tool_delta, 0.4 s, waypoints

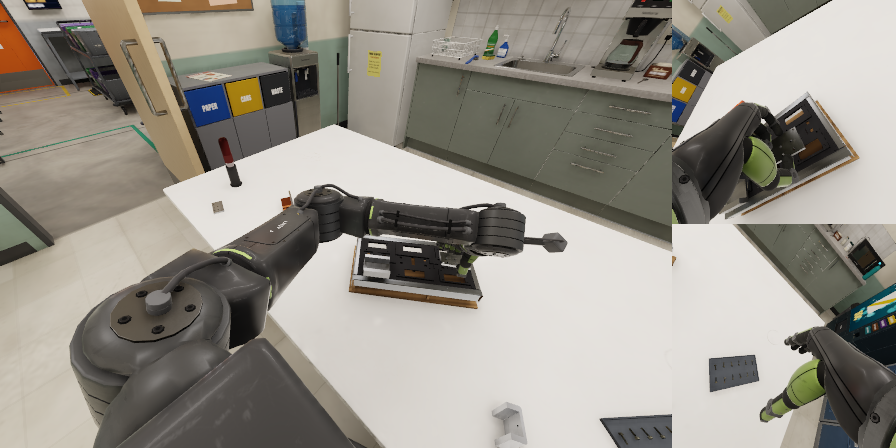R 559 322 11, 0 100 0, 57 -1 82, 96, tips 15 -12 123, 21 106 124, 4 106 125, -13 107 122, -28 104 102. L 277 464 381, 0 100 0, -16 0 -99, 18, tips 17 -24 107, 18 -70 107, 6 -45 63, -10 -43 56, -22 -42 51. Base. Head 45 42. Camera 583, 0 67 74, 100 0 0

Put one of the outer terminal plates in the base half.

R503497498500500500500t500500500m500500500r500500500l500500500 L497501498500500500485t500485494i502514494m500500500r500501500l500500500 B521482500 E500500
